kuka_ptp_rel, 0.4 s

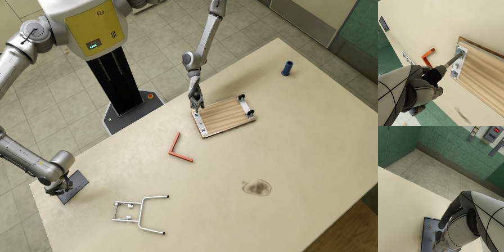R joints 66 71 -93 84 -117 78 -40, 560 -517 814, 9 2 -100, -18 -98 -4, 0, tips 18 39 122, 19 62 124, 7 47 80, -11 44 71. L joints 77 72 -125 118 -35 -39 29, 609 275 907, 91 25 -32, -7 87 48, 0, tips 25 -81 121, 25 -83 101, 6 -55 88, -12 -42 79. Torso joints 741. Base. Camera 1122 -135 1894, -41 23 -88, 57 82 -5

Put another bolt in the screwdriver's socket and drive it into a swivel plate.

L: PTP_REL {A1 -0.31, A2 0.08, A3 0.16, A4 -0.27, A5 -0.36, A6 0.19, A7 0.19}
